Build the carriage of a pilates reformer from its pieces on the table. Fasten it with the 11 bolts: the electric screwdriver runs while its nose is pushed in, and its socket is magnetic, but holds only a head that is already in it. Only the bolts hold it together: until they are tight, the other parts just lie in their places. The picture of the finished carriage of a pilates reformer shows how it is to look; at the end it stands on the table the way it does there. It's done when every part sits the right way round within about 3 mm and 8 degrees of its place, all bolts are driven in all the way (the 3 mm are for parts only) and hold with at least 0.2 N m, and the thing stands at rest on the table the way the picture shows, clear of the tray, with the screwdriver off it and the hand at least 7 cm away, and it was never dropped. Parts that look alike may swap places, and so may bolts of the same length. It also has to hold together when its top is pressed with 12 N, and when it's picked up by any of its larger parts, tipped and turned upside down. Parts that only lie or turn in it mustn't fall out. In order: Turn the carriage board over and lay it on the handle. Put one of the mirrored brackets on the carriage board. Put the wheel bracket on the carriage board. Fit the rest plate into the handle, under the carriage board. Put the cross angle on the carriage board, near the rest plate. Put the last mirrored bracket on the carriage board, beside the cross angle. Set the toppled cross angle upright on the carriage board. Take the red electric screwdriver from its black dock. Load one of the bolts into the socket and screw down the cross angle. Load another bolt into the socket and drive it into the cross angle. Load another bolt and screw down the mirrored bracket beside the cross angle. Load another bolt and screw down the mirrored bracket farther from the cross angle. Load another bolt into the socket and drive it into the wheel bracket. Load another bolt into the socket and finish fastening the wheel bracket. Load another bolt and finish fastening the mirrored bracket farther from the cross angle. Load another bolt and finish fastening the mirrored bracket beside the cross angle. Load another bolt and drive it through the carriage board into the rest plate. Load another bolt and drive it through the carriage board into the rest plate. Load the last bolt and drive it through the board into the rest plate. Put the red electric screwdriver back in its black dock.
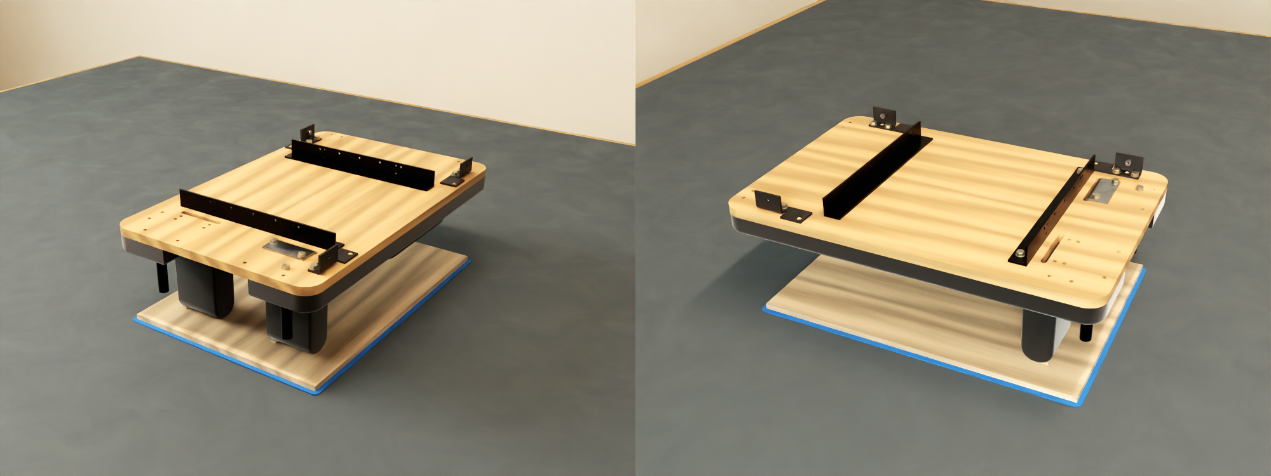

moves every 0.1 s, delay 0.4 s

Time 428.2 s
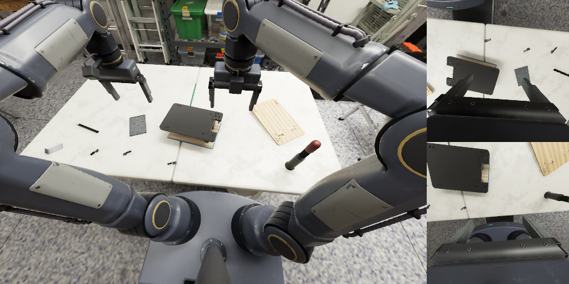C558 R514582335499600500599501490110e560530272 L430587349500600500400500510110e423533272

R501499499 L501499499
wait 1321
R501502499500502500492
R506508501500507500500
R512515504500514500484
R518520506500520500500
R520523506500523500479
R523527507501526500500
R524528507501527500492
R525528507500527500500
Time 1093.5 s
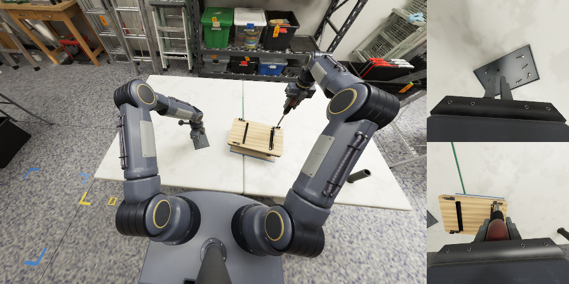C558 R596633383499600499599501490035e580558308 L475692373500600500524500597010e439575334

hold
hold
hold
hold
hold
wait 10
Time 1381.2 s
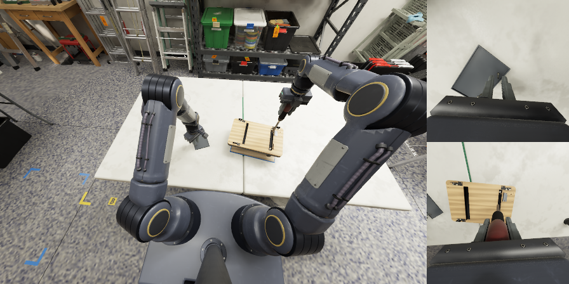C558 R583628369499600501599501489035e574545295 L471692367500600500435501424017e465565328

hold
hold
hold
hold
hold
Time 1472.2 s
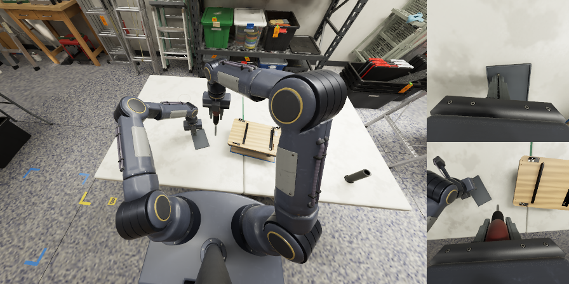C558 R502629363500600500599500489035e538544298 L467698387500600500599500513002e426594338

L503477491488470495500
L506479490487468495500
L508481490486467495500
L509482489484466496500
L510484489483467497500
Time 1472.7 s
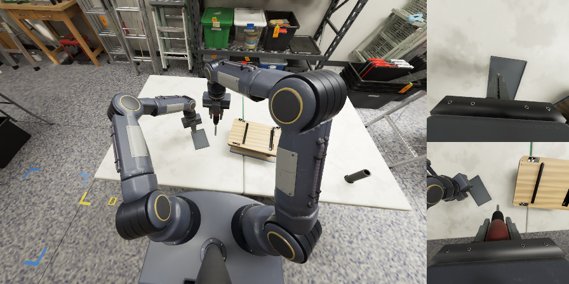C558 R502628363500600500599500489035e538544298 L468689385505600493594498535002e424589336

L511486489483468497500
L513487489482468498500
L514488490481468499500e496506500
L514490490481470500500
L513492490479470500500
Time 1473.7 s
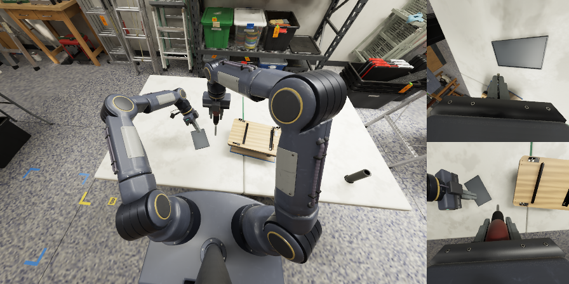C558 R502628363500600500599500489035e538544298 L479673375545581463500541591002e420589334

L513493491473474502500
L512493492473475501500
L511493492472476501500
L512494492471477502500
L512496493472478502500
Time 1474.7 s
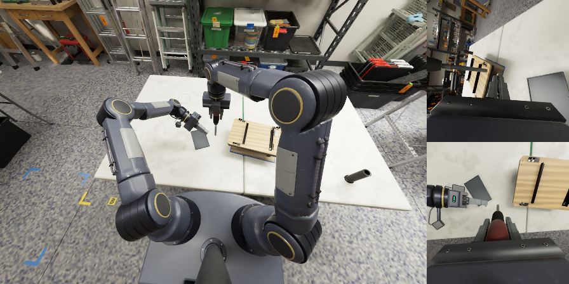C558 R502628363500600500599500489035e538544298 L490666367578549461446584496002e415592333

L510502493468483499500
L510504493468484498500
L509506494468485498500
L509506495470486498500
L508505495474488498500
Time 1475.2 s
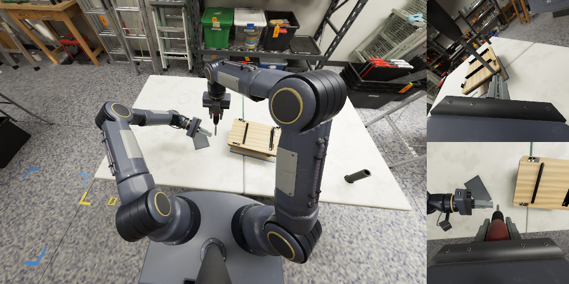C558 R502628363500600500599500489035e538544298 L497666364592528472461558429002e412595333

L507505495480491498500
L504503497490495499500
hold
hold
hold
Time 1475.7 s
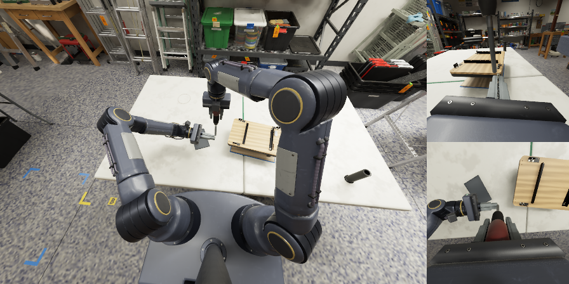C558 R502628363500600500599500489035e538544298 L501669361598513485484513402002e410601333

hold
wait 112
L500498501
L500497505
L500496507
L500494504
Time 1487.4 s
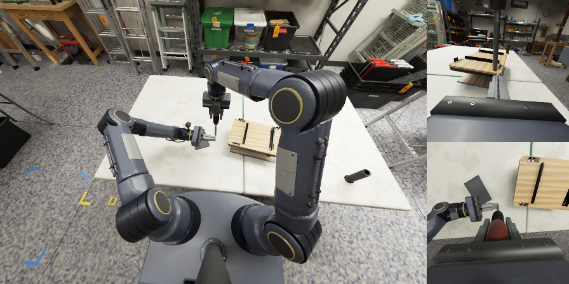C558 R502628363500600500599500489035e538544298 L502670361599510490490500401002e409603333

L500494501
L501494499
L501494499
L501492499
L502491498
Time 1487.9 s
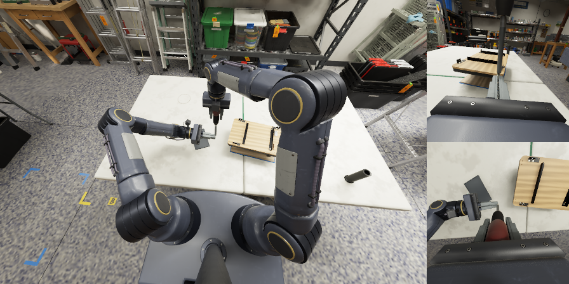C558 R502628363500600500599500489035e538544298 L502669363599510490490500401002e410602333

L502493498
hold
L500496499
hold
L500498499
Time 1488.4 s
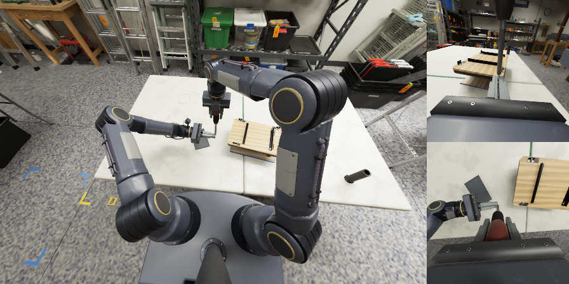C558 R502627363500600500599500489035e538543298 L502667363599511490490500400002e410599332

L500499499
L500499499500500499500
hold
hold
hold
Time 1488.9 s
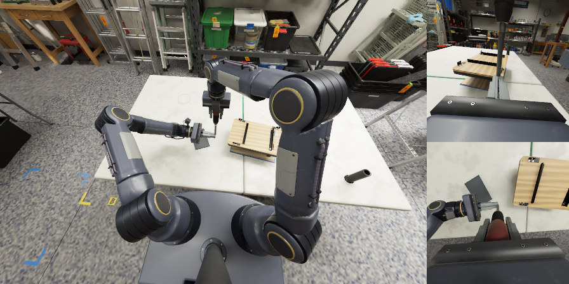C558 R502628363499600500599501489035e538543298 L502666363599511490490500401001e410599332

hold
hold
hold
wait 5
L501498499500500499515
hold
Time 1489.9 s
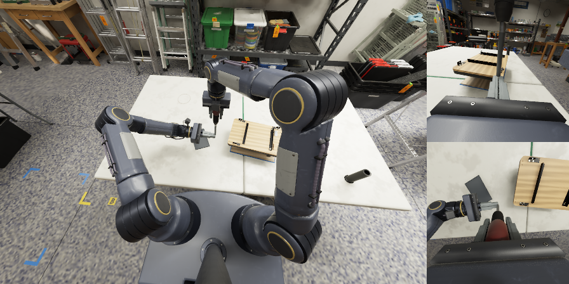C558 R502628363499600500599501489035e538543298 L502666363599510490490500401001e410600332

hold
hold
R501501498500500500500
hold
hold
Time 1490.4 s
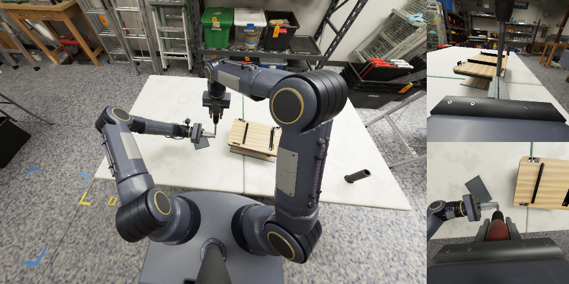C558 R502628363499600500599501489035e538543298 L502666363599510490490500400001e410600332

R503498499 L497500499500500501500
R506499499 L492499499500500502500
R514499500 L493498501501501505503
R524499502 L500499503502501509496
R535499503 L511500505503502515500
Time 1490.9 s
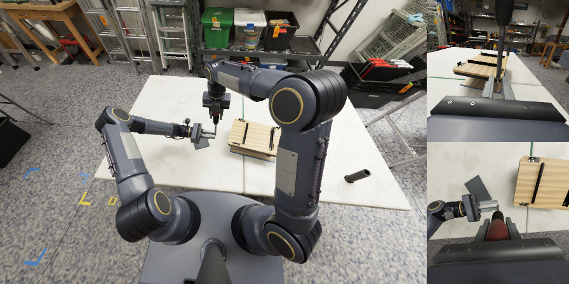C558 R502628363499600500599501489035e538543298 L502666363599509490490500401016e410600332

R543499502 L520501507504503520494
R548498503 L526502509505503524500
R549498504 L528502509505503525490
R551497505 L529502509505503525500
R551497505 L529503508505502525500
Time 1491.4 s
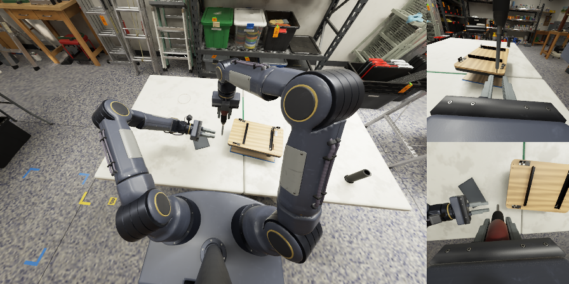C558 R511629364499600501599501489035e544542297 L501666365597523489488501401019e413592332

R551497506 L528503507505502525500
R551496506 L527501507505503525500
R550496506 L525500508505503525500
R548497506 L526500508505503525492
R547498506 L525500508505503524500
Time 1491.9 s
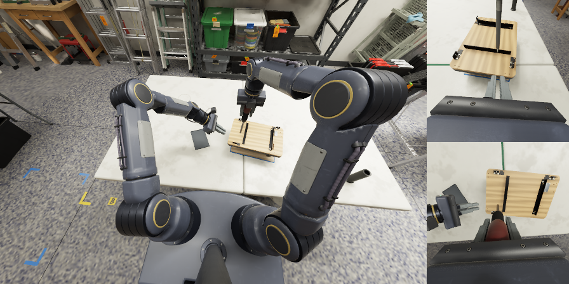C558 R540628367499600501599501489035e556541295 L517668370573567488481503402008e438573334

R546499505 L523501507504502522500
R546499506 L518504505504502519500
R547498506 L514508503503502514500
R547498505 L508512502502501508500
R547500504 L502513500
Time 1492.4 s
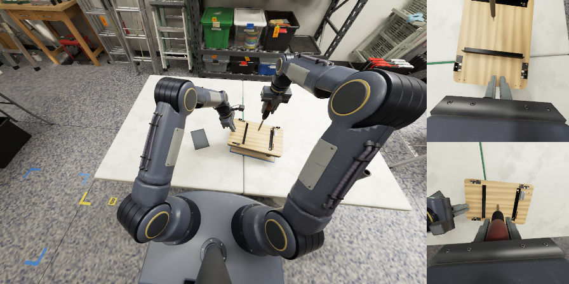C558 R566628371499600501599501489035e565543296 L530668375537593491475501403008e473566327

R541503503 L499509499
R533505502
R521507503
R512510503
R504507502
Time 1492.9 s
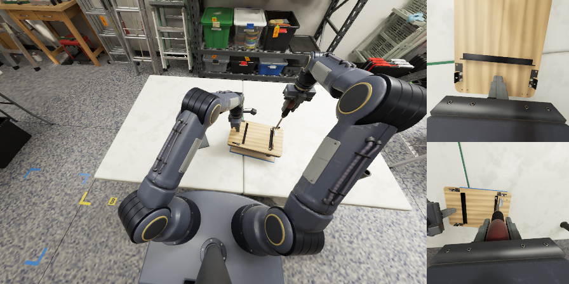C558 R591628374499600501599501489035e574547299 L535674376519598494473500404000e490573323

hold
R499498499
hold
R499498499
hold
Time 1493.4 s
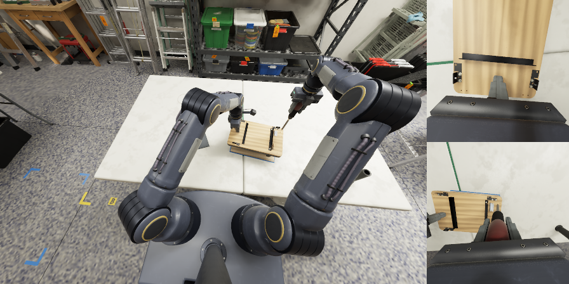C558 R600633376500600501599501489035e578552302 L535674376520598494473500404000e490573323

hold
hold
hold
hold
hold
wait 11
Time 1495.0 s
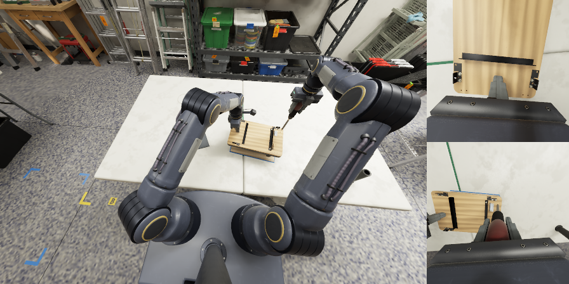C558 R600633376500600501599500489035e578552302 L535674376520598494473500404000e490573323

hold
hold
hold
hold
hold
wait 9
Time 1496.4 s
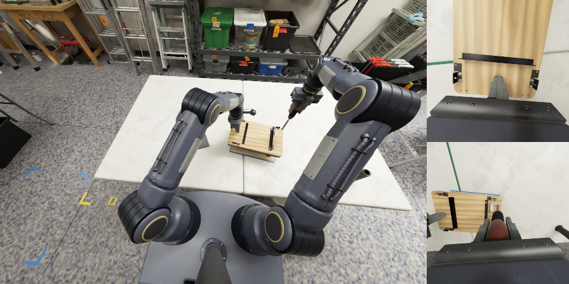C558 R600633376500600501599500489035e578552302 L535674376520598494473500404000e490573323

hold
hold
hold
hold
hold
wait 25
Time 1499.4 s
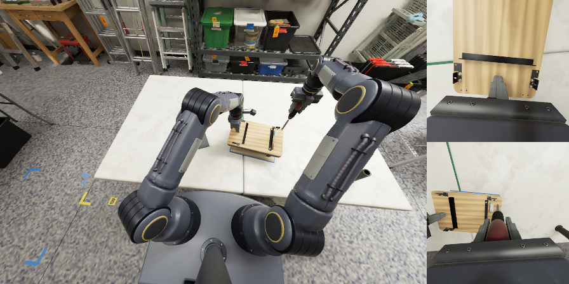C558 R600633376500600501599500489035e578552302 L535674376520598494473500404000e490573323

hold
hold
hold
hold
hold
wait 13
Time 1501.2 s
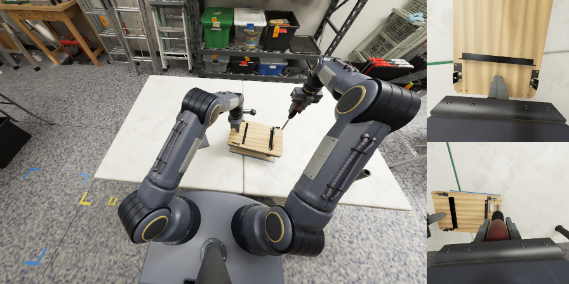C558 R600633376500600501599500489035e578552302 L535674376520598494473500404000e490573323

hold
hold
hold
hold
hold
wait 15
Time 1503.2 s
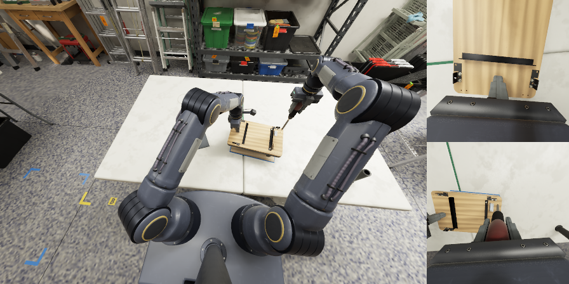C558 R600633376500600501599500489035e578552302 L535674376520598494473500404000e490573323

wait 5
R499499498
R498501498
R498503497
R498503498
R499502499
R499501499
R499500499
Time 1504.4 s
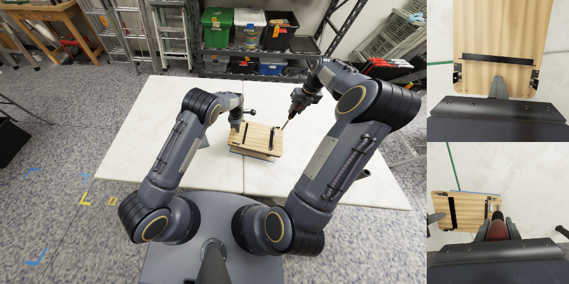C558 R600634376500600501599500489035e578552302 L535674376520598494473500404000e490573323

R498500499
R498500499
R498500499
R499500499
R499500499
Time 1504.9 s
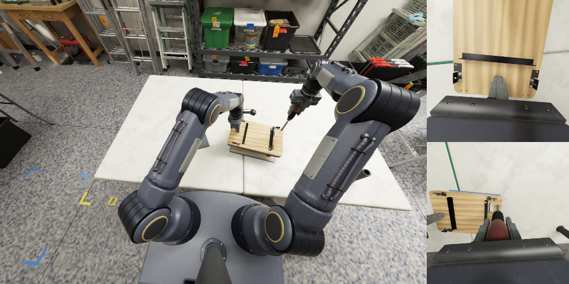C558 R600636375500600501599500489035e579552303 L535674376520598494473500404000e490573323

hold
R499499499501500500500
R499498499
hold
hold
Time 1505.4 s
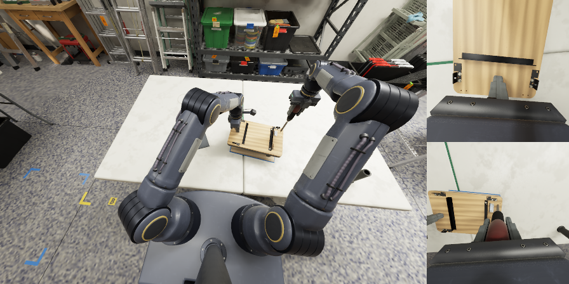C558 R600637375500600501599501489035e579553303 L535674376520598494473500404000e490573323

hold
R499500499
R499503499
R499504499
R499503499
hold
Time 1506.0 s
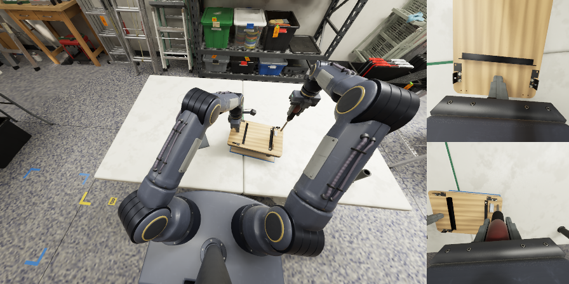C558 R600637375499600501599501489035e579553303 L535674376520598494473500404000e490573323

hold
R499501500
hold
hold
R499502499
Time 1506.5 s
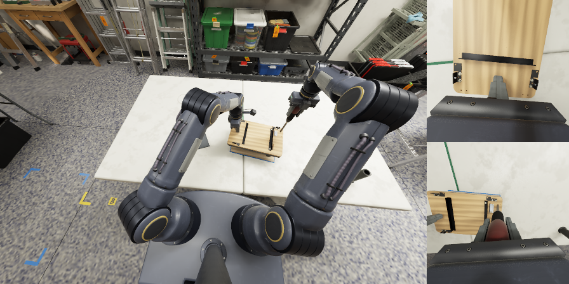C558 R600639375499600501599501489035e579553303 L535674376520598494473500404000e490573323

hold
R498502500
R498503500
R498503499
hold
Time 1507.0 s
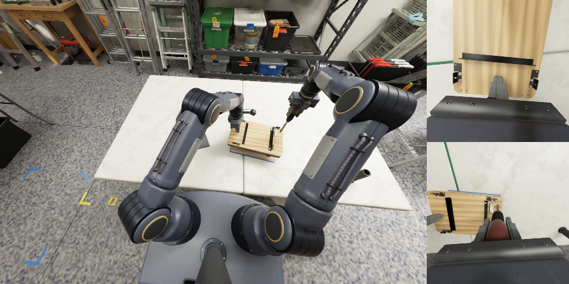C558 R600639376499600501599501489035e579553304 L535674376520598494473500404000e490573323

R499502498
R500503498
hold
R499504499
hold
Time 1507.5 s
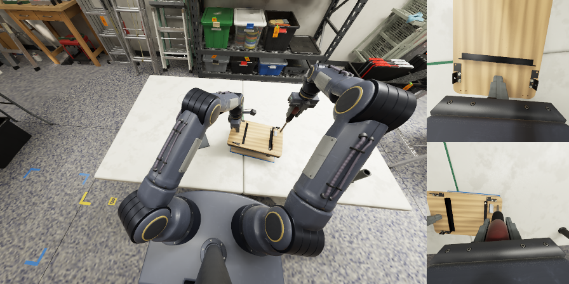C558 R599639376500600502599501489035e579553304 L535674377520598494473500404000e490573323

R500503499
R499503499
hold
hold
hold
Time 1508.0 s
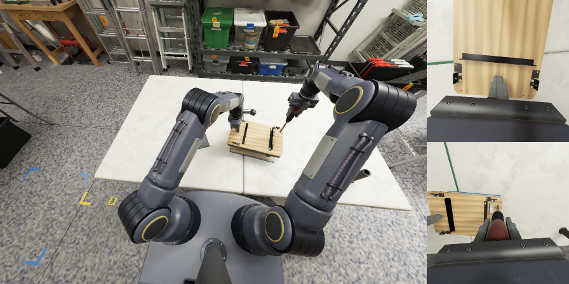C558 R600640376499600502599501489035e579554304 L536674377520598494473500404000e490574324

R499502499
hold
hold
R499501499
R500499498
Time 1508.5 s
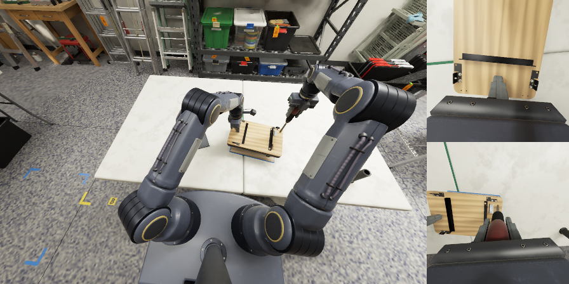C558 R600640376499600502599501489035e579554304 L536674377520598494473500404000e490573323

R500497498
R499495499
R499493499
R498489499
R497485498
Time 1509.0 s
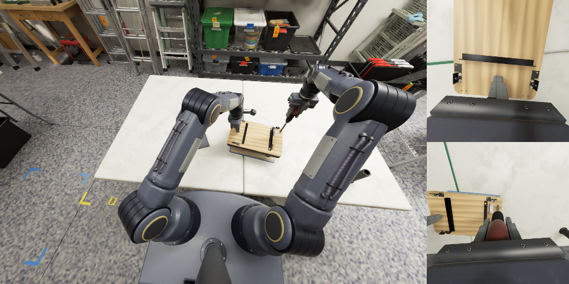C558 R600640376499600501599501489035e579554304 L536674377520598494473500404000e490573323

R494485496
R490487494
R485491491
R482494490
R483496490
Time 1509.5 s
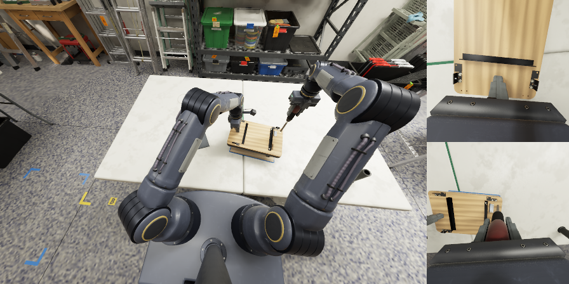C558 R600637375499600502599501489035e579552302 L535674376520598494473500404000e490573323

R486498492
R492499495
hold
hold
hold
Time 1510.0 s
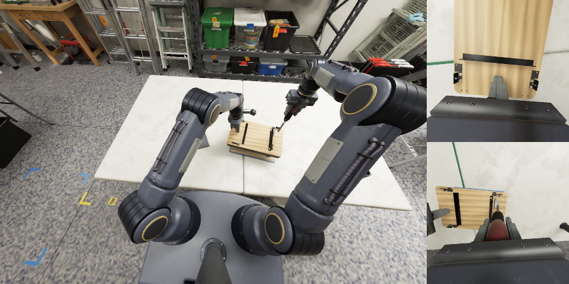C558 R593633372500600502599501489035e576547298 L535674376520598494473500404000e490573323

hold
hold
hold
hold
hold
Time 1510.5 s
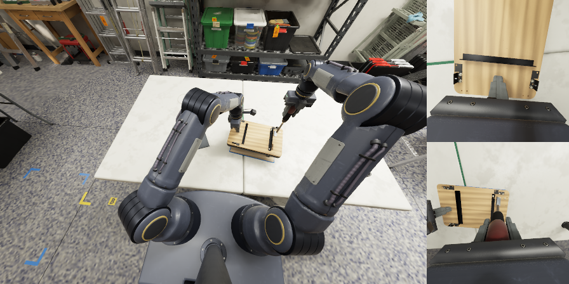C558 R591633370499600502599501489035e576547297 L535674376520598494473500404000e490573323

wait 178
R499498498
R498501496
R498503494
R499504495
R499504498
R499505499
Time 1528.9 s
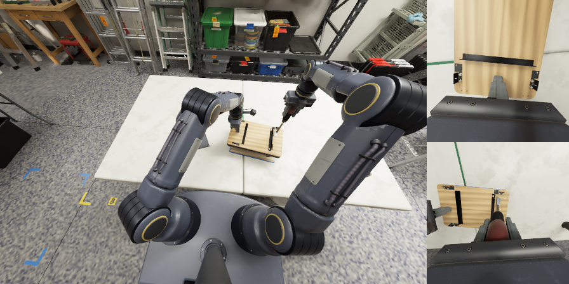C558 R591633370499600502599501489035e576547297 L535674376520598494473500404000e490573323

R498504499
R498503499
R498502499
hold
hold
